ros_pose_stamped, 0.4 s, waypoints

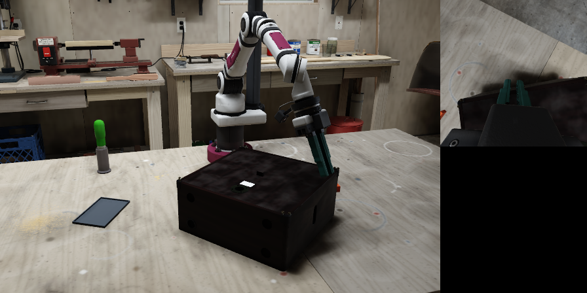R 574 68 185, 35 22 -91, 42 -91 -6, 10. Camera 1333 -389 553, -91 24 -34, 26 97 0
pose: {position: {x: 0.5740, y: 0.0680, z: 0.1848}, orientation: {x: -0.956, y: -0.202, z: -0.200, w: 0.074}}
gripper: {position: 0.0102}

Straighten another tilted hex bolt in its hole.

pose: {position: {x: 0.4973, y: 0.1609, z: 0.1630}, orientation: {x: -0.959, y: -0.283, z: 0.001, w: 0.006}}
